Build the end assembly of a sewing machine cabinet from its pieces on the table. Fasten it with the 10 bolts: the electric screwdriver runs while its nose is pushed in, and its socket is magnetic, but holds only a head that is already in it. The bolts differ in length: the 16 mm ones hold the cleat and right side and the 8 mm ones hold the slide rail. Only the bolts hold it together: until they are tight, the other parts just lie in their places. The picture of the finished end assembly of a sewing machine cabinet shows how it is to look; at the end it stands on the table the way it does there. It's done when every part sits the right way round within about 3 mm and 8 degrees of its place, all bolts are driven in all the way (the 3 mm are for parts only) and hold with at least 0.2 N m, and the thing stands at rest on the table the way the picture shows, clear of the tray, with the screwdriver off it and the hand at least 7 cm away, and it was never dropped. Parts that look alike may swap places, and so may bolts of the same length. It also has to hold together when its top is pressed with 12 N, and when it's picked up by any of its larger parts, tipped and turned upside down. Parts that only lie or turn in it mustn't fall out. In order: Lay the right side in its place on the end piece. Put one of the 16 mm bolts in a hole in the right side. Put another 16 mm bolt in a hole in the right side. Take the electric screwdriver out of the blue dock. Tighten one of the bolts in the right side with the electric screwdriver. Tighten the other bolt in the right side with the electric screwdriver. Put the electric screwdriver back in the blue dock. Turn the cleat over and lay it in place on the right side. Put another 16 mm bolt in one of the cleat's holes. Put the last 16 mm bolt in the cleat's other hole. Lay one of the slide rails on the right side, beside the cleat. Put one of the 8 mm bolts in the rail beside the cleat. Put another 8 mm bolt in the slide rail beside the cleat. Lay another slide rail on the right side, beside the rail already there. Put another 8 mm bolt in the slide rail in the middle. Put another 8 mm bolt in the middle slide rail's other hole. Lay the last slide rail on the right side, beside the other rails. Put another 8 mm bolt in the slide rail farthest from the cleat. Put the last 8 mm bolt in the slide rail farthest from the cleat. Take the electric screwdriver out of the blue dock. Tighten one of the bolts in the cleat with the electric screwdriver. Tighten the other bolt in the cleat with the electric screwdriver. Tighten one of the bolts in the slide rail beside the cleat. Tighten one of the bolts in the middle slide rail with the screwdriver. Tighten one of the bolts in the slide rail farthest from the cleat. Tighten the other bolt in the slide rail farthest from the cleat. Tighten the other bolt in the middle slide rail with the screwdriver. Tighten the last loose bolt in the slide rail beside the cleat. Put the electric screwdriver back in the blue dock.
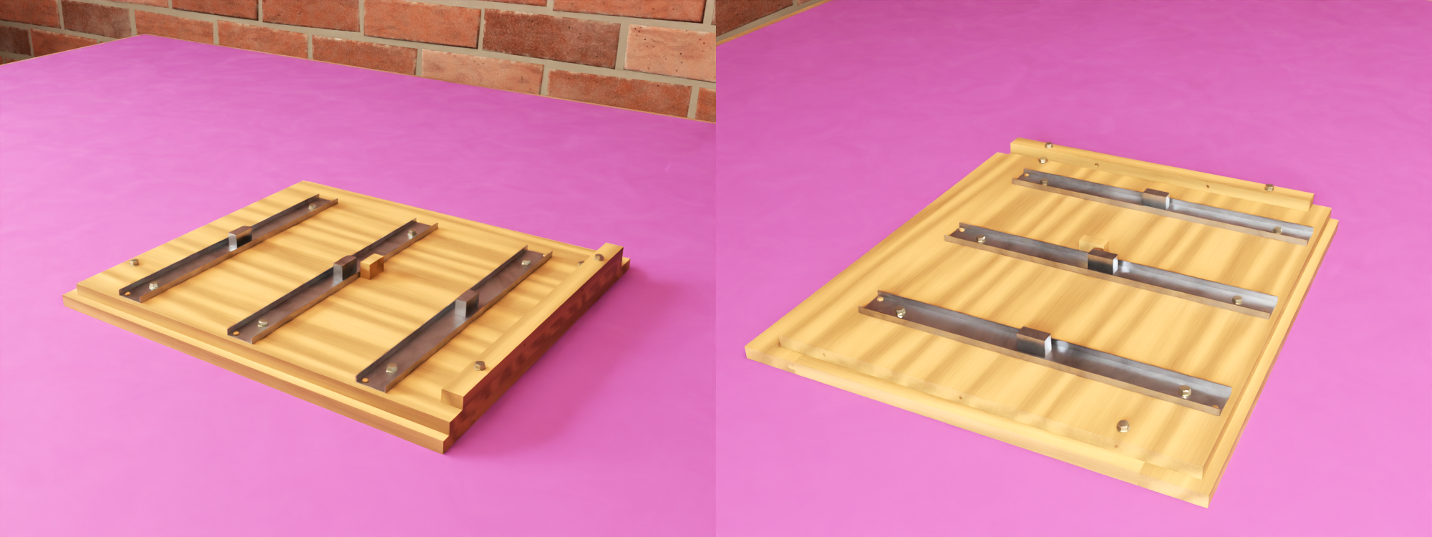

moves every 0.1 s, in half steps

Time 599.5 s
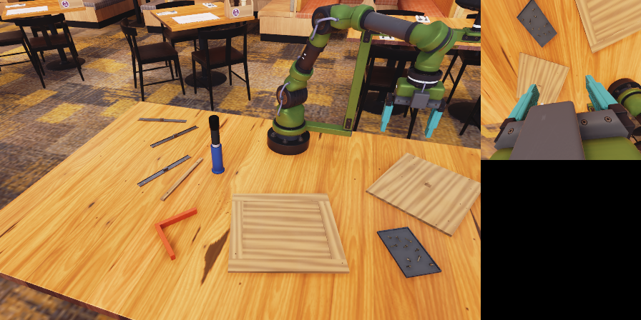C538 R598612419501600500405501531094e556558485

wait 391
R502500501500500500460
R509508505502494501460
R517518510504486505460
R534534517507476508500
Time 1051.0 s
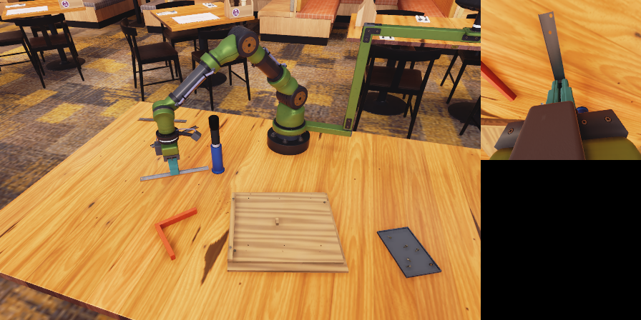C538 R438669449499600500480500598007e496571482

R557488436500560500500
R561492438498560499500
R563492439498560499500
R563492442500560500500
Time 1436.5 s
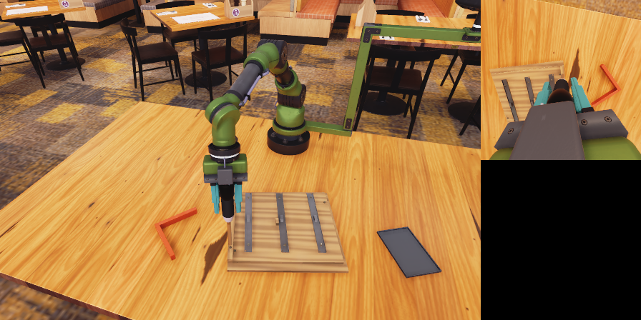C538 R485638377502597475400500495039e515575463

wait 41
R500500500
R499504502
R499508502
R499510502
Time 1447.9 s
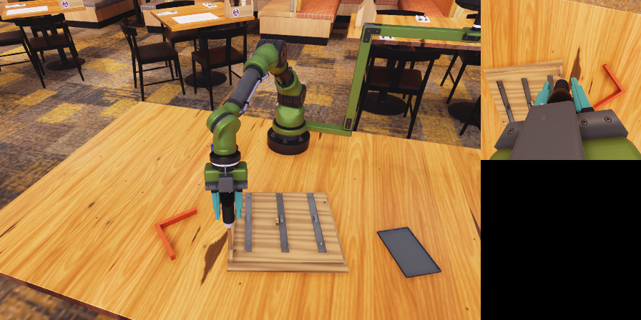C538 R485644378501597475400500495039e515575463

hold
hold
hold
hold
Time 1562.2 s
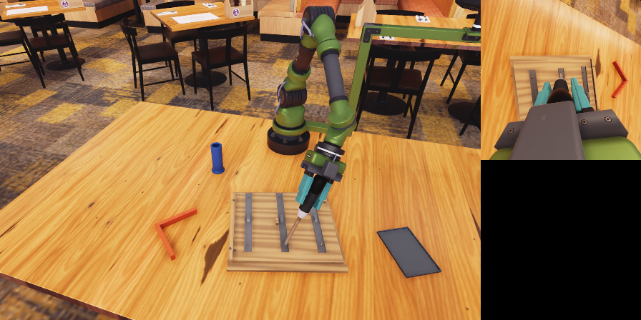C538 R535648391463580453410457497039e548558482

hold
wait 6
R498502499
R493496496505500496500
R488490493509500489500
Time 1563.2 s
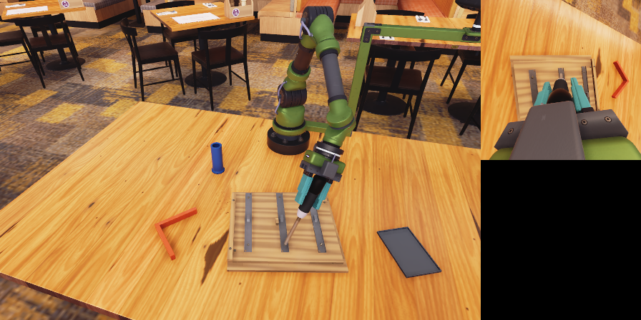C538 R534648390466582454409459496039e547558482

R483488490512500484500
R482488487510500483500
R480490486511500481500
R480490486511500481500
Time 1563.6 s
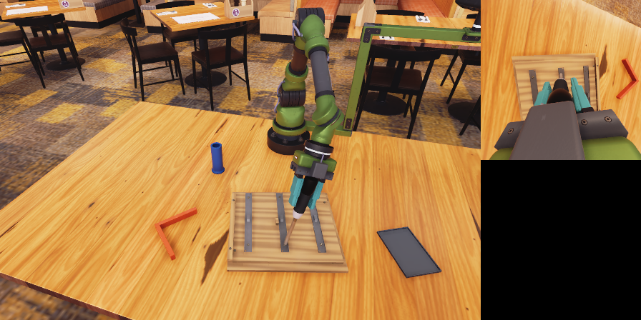C538 R530646388477590462404473493039e541559480

R478492485511500481500
R478492485511500481500
R478494485511500481500
R478494485511500481500
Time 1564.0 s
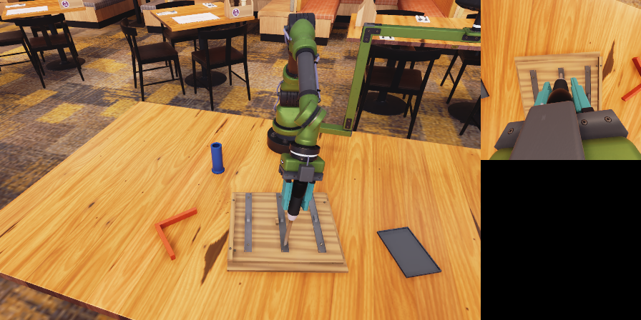C538 R525644385490595470401487492039e535561475

R477496484511500481500
R478498485510500483500
R484498491507500488500
hold
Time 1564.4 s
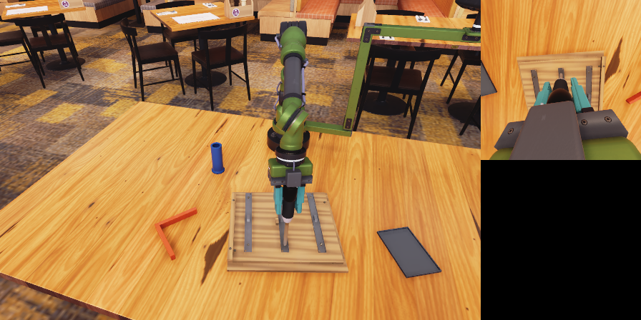C538 R521644382501597476400499491039e530565470

hold
hold
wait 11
R500500500
R497502501
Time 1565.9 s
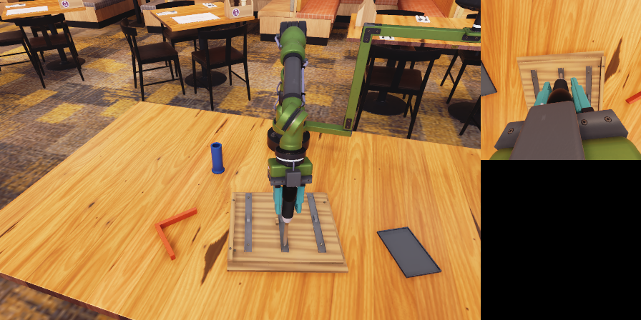C538 R521644382500597476400498491039e529565470

hold
R499502502
R500502500
R500504500
R500506500
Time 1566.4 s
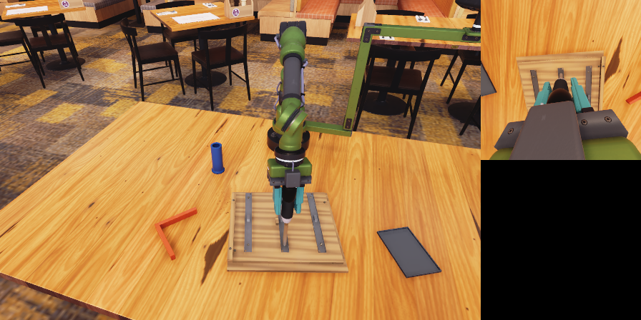C538 R521645382501597476400498491039e529565470

R500510500
R500512500
R500512500
hold
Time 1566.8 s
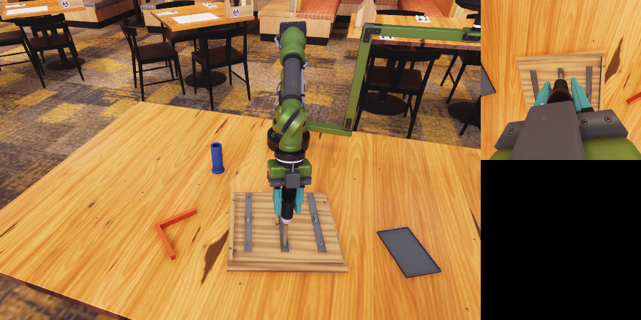C538 R521645382501597476400498491039e529565470

hold
hold
hold
R500510500
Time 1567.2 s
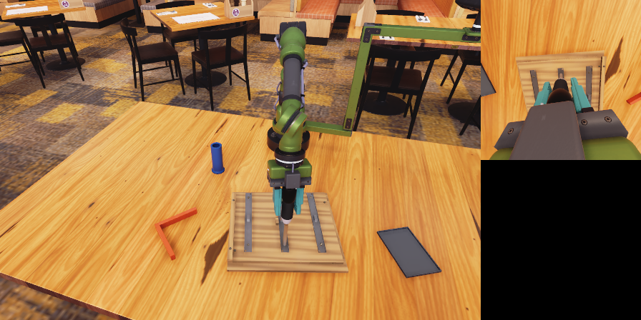C538 R521645382501597476400498491039e529565470

hold
hold
hold
hold
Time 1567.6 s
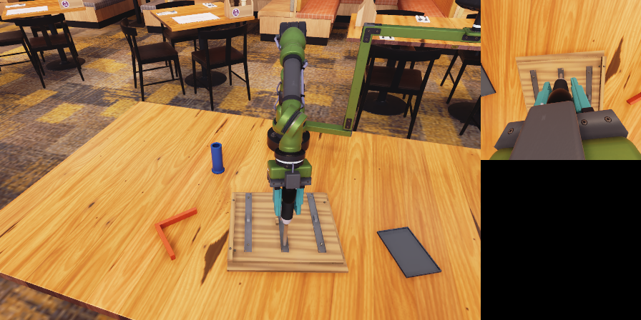C538 R521646382501597476400498491039e529565469

R499510502
hold
R500510500
hold
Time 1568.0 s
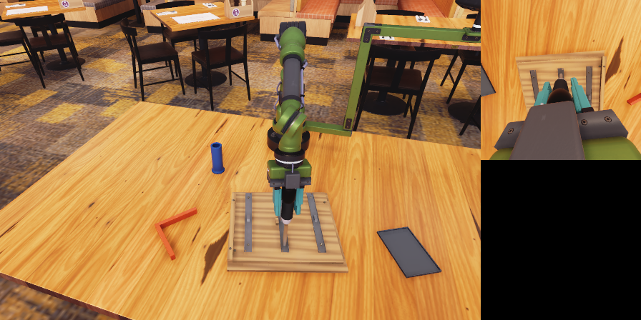C538 R521646383501597476400498491039e529565470

R500510500
hold
hold
hold
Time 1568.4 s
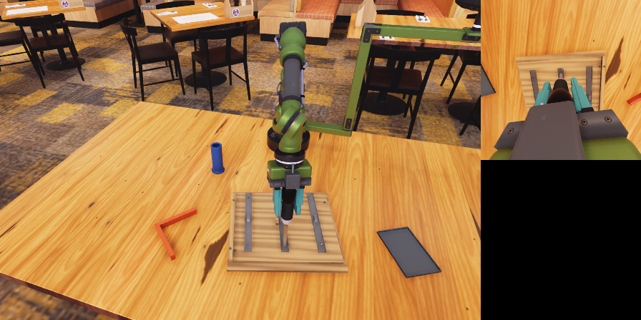C538 R521646382501597476400498491039e529565469

hold
R499510502
hold
R500510500
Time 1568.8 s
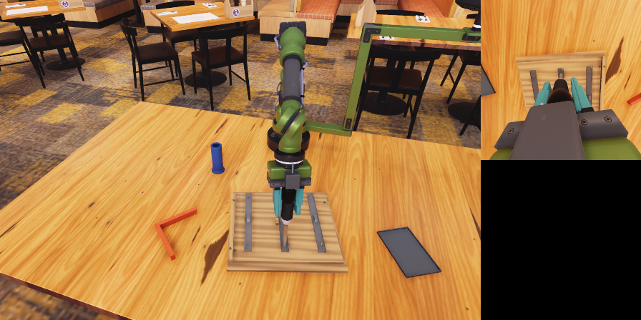C538 R521646383501597475400498491039e529565470

hold
hold
hold
hold
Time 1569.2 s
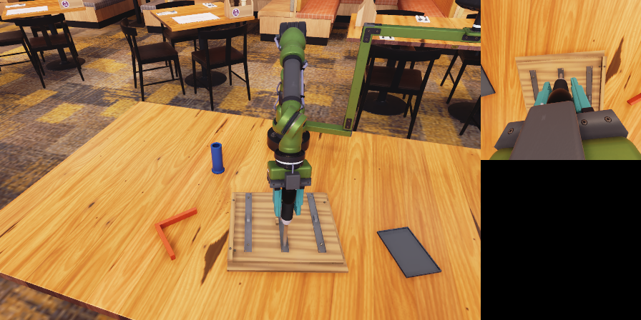C538 R521646382501597476400498491039e529565469

hold
hold
hold
hold
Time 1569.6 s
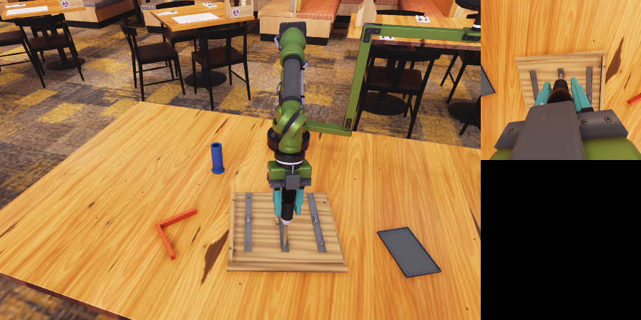C538 R521646382501597476400498491039e529565469

hold
hold
hold
hold
hold
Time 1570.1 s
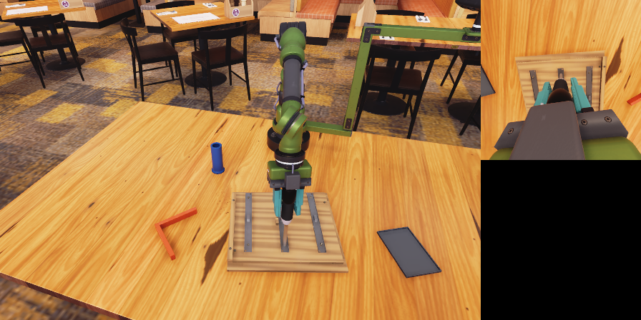C538 R521646382501597476400498491039e529565469

hold
hold
hold
hold
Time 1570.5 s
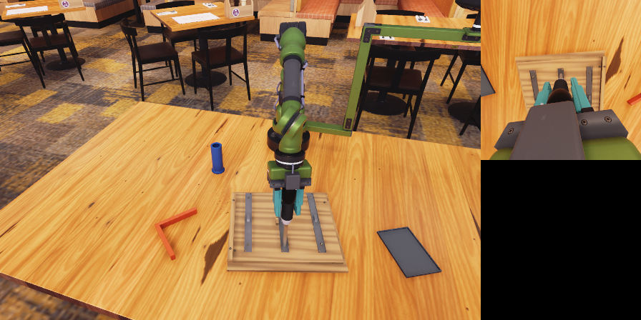C538 R521646382501597476400498491039e529565469

hold
hold
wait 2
R500506500
R500502500
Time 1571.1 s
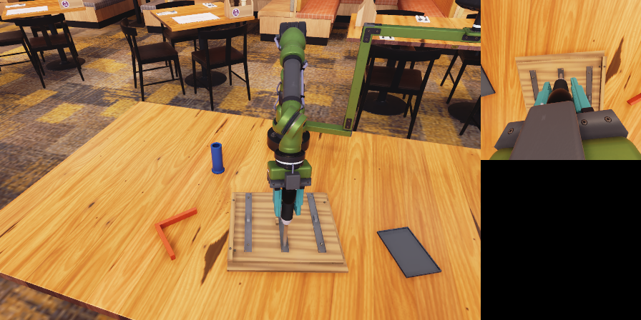C538 R521646382501597476400498491039e529565469

R500500500500498500500
R500498500500492500500
R500496500500492500500
R500492500
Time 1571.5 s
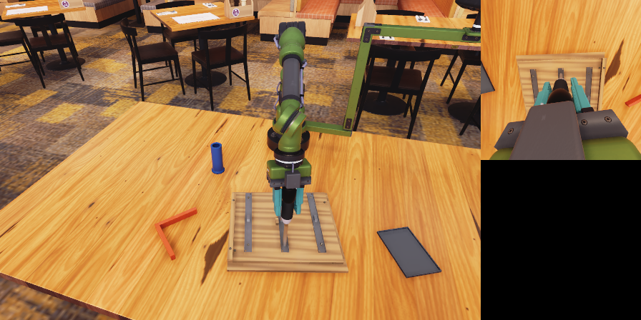C538 R521645382502597476401498487039e529565470

R500490500
hold
hold
hold
hold
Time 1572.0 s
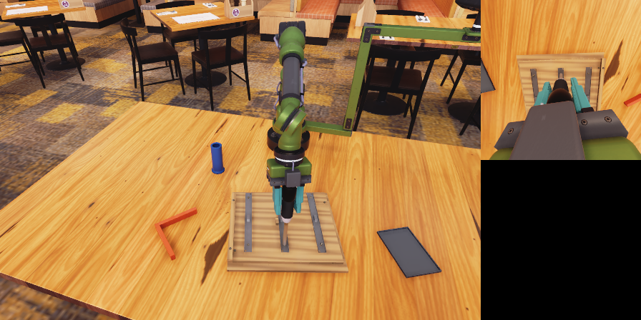C538 R521644382501597476401498487039e529565470

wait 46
R500494500
R502490501
R507486500
R517482498
